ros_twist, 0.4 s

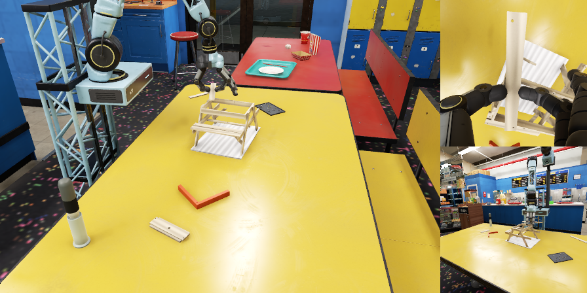R 490 106 195, 5 1 -100, 99 11 5, 17, tips 0 -23 158, 30 101 173, 0 18 160, -30 100 174. Base. Camera 729 -1325 729, -13 86 -49, 99 14 -1

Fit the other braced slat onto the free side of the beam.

twist: {linear: {x: -0.005, y: 0.000, z: 0.004}, angular: {x: -0.01, y: -0.01, z: -1.27}}
gripper: {position: 0.002}
thumb: {thumb_x: 0.000, thumb_y: 0.000, thumb_z: 0.000}
index: {index_x: 0.000, index_y: 0.000, index_z: 0.000}
middle: {middle_x: 0.000, middle_y: 0.000, middle_z: 0.000}
ring: {ring_x: 0.000, ring_y: 0.000, ring_z: 0.000}
cmd_vel: {linear: {x: 0.000, y: 0.000}, angular: {z: 0.000}}
